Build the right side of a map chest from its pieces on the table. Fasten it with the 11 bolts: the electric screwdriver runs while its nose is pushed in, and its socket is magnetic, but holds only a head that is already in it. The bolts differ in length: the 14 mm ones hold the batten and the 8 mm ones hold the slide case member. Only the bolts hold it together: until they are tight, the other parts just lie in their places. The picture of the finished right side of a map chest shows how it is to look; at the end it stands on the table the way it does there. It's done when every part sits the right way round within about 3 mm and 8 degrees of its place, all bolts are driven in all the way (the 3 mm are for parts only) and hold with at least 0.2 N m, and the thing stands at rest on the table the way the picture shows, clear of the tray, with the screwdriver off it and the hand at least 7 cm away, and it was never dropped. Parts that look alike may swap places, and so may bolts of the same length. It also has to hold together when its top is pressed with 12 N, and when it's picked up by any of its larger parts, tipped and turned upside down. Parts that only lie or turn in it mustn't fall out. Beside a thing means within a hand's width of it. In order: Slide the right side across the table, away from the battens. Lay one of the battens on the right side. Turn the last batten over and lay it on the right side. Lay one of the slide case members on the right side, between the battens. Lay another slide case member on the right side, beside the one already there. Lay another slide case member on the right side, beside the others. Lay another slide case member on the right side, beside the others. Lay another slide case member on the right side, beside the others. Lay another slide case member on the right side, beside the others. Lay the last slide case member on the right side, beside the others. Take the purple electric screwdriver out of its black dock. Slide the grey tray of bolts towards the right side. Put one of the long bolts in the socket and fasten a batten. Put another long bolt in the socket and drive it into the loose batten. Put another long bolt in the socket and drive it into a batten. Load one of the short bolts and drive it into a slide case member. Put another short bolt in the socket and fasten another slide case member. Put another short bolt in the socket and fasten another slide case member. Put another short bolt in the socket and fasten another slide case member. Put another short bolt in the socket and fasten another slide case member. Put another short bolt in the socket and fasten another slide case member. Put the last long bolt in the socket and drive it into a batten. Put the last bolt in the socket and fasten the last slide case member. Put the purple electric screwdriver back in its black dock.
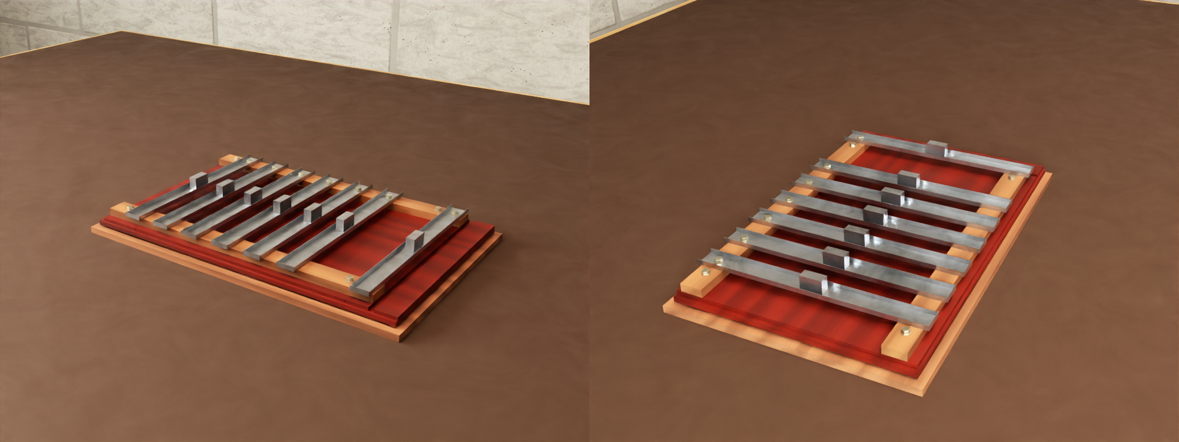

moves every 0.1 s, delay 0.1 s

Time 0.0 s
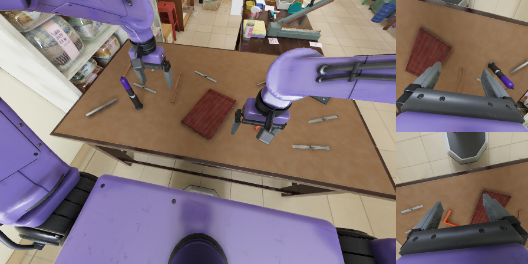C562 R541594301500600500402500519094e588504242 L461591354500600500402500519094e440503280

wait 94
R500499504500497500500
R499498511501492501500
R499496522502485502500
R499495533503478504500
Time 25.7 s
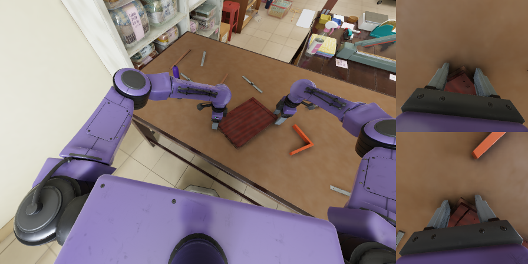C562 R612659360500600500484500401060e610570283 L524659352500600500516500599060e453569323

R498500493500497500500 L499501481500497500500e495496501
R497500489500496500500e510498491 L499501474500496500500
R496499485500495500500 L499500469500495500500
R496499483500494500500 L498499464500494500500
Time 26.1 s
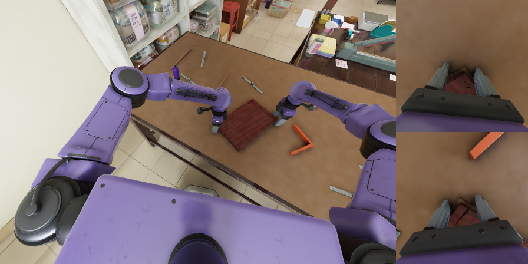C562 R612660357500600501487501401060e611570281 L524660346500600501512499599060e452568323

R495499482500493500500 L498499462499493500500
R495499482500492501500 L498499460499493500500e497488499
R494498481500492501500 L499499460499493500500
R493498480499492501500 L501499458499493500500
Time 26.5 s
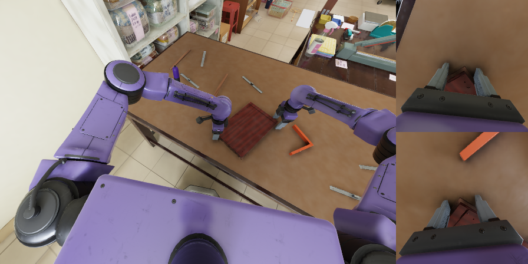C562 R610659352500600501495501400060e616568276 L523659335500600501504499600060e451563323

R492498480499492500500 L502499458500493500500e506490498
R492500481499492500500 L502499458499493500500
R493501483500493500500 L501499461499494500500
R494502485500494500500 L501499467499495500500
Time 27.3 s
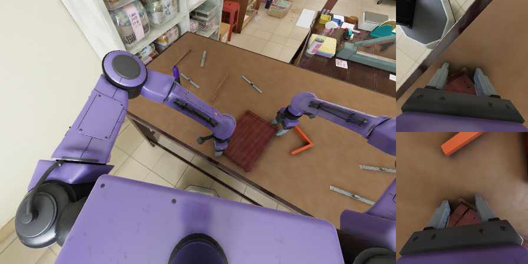C562 R607659343500600501508501400061e621565269 L524659314500600501491499600060e455557321

hold
R499498498 L501500498500500500500
R499500499
hold
R499499499
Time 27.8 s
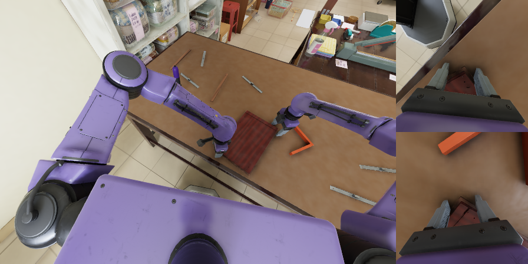C562 R607659342500600501509501400060e622565269 L524659312499600501490499600060e455557321

hold
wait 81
R500501499500499500512 L500499500500500500512
R501500499 L499498501
R503497500 L497495501
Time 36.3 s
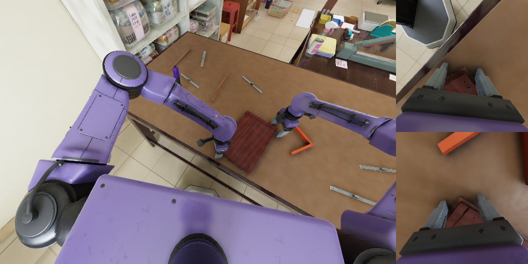C562 R607659342500600500509500400072e622565269 L524659312499600501490499600072e455557322

R505492500 L495489501
R505486501 L493481500
R502479500 L492471499
R496473497 L493463499e483478496
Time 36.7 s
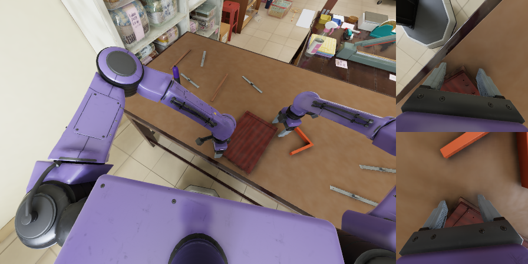C562 R608657342500600501510501400072e622564268 L522655312500600501490499600072e453555321

R488470493 L495457499
R477470489 L498458499500500500466
R465471484 L500464499
R455473481e501485493 L501475499
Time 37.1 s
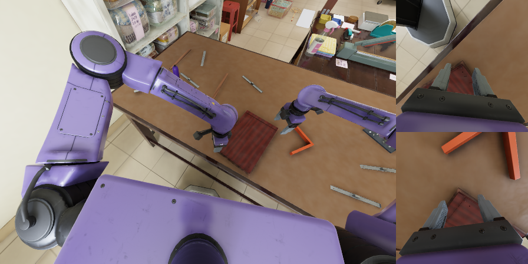C562 R604646340500600501510501400072e623559265 L521641312500600501490499599039e448546320

R447474481 L501486500
R445476483
R449479485
R458484487
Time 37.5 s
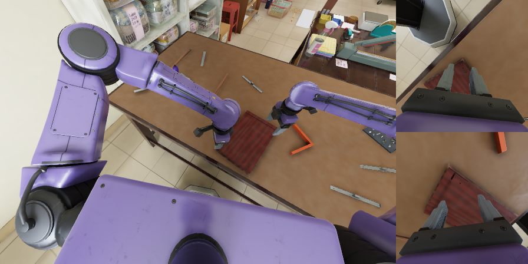C562 R587638334500600501510501400072e623554263 L521637312500600501490499599038e447542319

R469489489 L500500500
R480493492e498496503
Le499502502
hold
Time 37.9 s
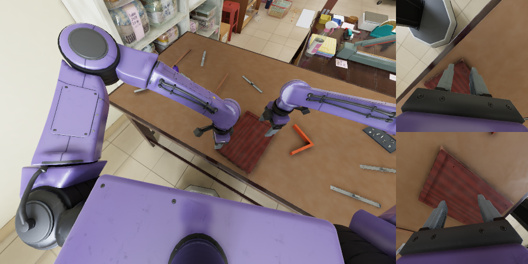C562 R577635331500600501510501400072e621550265 L521637312500600501490499600038e447543319

L500500500
R499500500
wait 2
L500500500
L496501505500499501500
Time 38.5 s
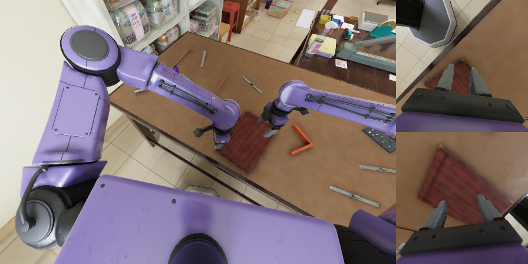C562 R577635330500600500510500400072e621551265 L521637312500600501490499599038e447544319

L488502514500495503500
L475504528500490506500e492493497
L460505544501483509500
L443504558501477511500e484483493
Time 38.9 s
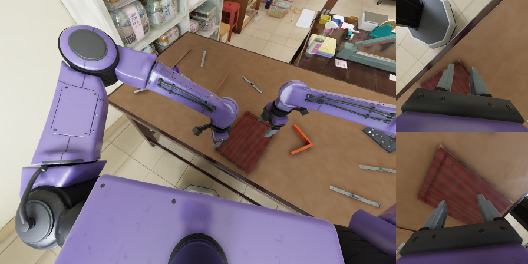C562 R577635330500600500510500400072e621551265 L518638316497600501486499599038e445543319

L427500569502470513500
L411493576502465513500e476476488
L397485579502459513500e472475485
L384476577503455511500e469474482
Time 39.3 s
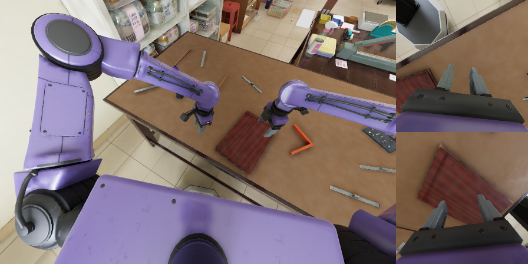C562 R577635330500600500510501400072e621551265 L497638336484599499458494591038e439537316

L374468572504452508500e466474479
L367460562505450505500e464475476
L363454551506449502500e463477474
L364450538507450499500e463479472
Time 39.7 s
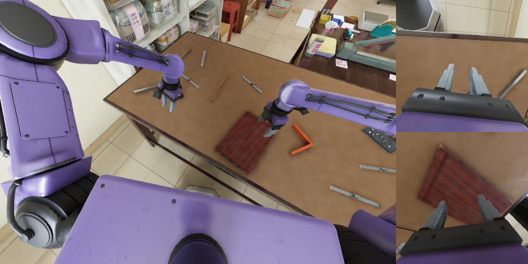C562 R577635330500600500510500400072e621551265 L459630360477597492420486558038e428529310

L367449525508452496500e464482471
L374450512509455495500e466485471
L384454502509459494500e468489471
L397459494509464494500e471492473
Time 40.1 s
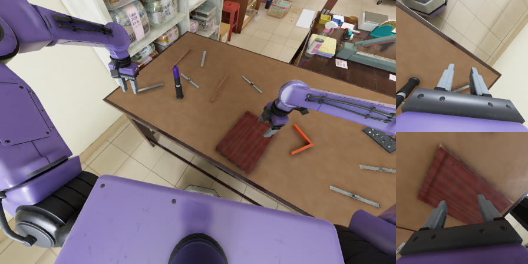C562 R577635330500600500510500400072e621551265 L416614370486598489401487506038e416523301

L411465489509469494500e475494476
L427472487508475495500
L443479488506481496500e485497484
L461486490504487497500
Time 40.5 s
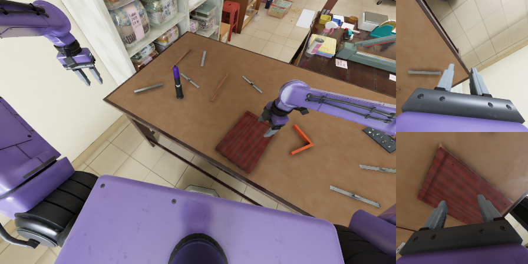C562 R577635330500600500510500400072e622551265 L386602368497600496405495469038e407521293

L477492494
hold
L497498500501499500500
hold
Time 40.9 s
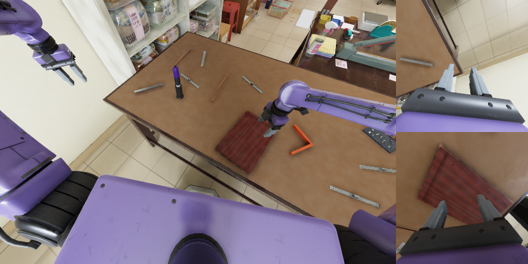C562 R577635330500600500510500400072e622551265 L375598365500600499409499458038e404521290

L500500500
hold
hold
hold
hold
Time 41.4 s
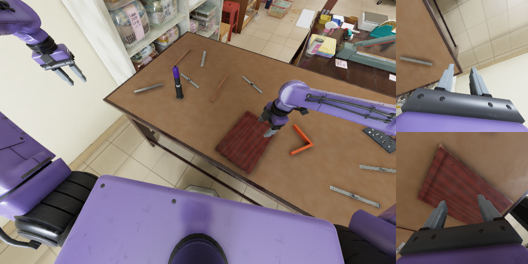C562 R577635330500600500510500400072e621551265 L375598365500600500409500458038e403521290

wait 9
R502500499500501500500 L502500501 B500500495
R505500496500502500500 L507500506500501500500 B500500485
R512500491500503500500 L516499513500503500500 B500500473
R519500487500505500500 L525499520500505501500 B500500462
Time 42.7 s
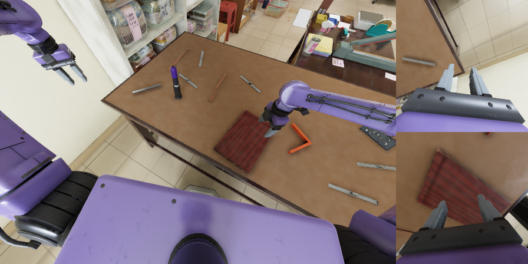C562 R578635330500600500508500400072e622551266 L376599366500600500409500458038e404521289

R523500483500506500500 L531499523500506501500 B500500453
R523501482500506500500 L533499524500506501500 B500500444
R521500482500506500500 L532499523500506500500 B500500436
R519500482500505500500 L530499521500505500500 B500500429
